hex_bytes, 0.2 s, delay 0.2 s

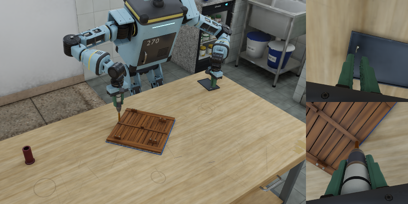R -169 985 1398, 1 100 -1, -82 0 -57, 31. L 449 1112 1824, 0 100 0, -45 0 89, 12. Base. Camera 1143, 1 57 82, 100 -3 0

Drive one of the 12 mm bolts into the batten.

800803829800800800FCB800800800800800800E48800800800
